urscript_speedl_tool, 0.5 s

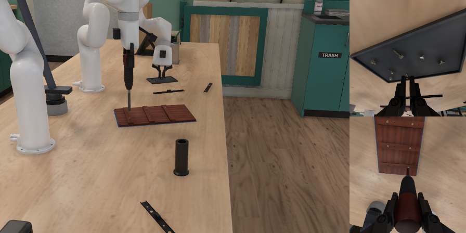R -166 341 1432, -1 100 1, 32 1 -95, 34. L -58 552 2003, -4 91 -42, 100 4 0, 6. Camera 593, 1 37 93, 100 -2 0

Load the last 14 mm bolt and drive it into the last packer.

speedl(in_tool([0.000, 0.000, 0.000, 0.00, 0.00, 0.00]), a=5) # right
rq_move(255) # right
speedl(in_tool([0.003, 0.004, 0.012, 0.00, 0.00, 0.00]), a=5) # left
rq_move(245) # left
